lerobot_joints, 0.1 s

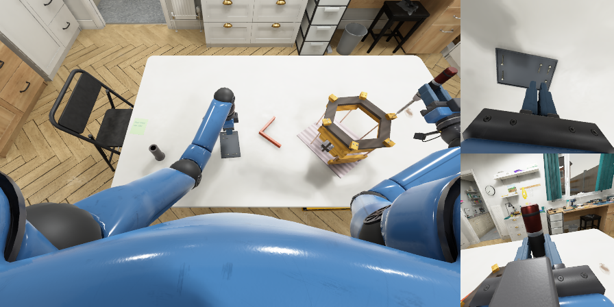R joints 61 29 82 80 -64 -67, 555 -665 363, 100 1 0, 1 -100 0, 29. L joints -21 30 68 4 -96 -63, 577 5 74, 0 -8 -100, 100 9 -1, 8. Torso joints 681. Base. Head 0 64. Camera 93 -1 826, 44 0 -90, 0 -100 0
{"right_j1.pos": 60.8, "right_j2.pos": 28.9, "right_j3.pos": 81.7, "right_j4.pos": 79.5, "right_j5.pos": -63.5, "right_j6.pos": -66.8, "right_grip.pos": 31, "left_j1.pos": -21.3, "left_j2.pos": 29.9, "left_j3.pos": 68.2, "left_j4.pos": 4.2, "left_j5.pos": -96.4, "left_j6.pos": -62.9, "left_grip.pos": 9, "t1.pos": 681.2, "forward.pos": 0.0, "left.pos": 0.0, "turn_left.pos": 0.0, "pan.pos": 0.1, "tilt.pos": 64.1}

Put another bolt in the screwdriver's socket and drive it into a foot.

{"right_j1.pos": 60.8, "right_j2.pos": 28.9, "right_j3.pos": 81.9, "right_j4.pos": 79.6, "right_j5.pos": -63.5, "right_j6.pos": -66.8, "right_grip.pos": 0, "left_j1.pos": -21.7, "left_j2.pos": 30.1, "left_j3.pos": 65.9, "left_j4.pos": 0.5, "left_j5.pos": -95.7, "left_j6.pos": -68.8, "left_grip.pos": 10, "t1.pos": 681.3, "forward.pos": 0.0, "left.pos": 0.1, "turn_left.pos": 0.0, "pan.pos": 0.2, "tilt.pos": 64.1}
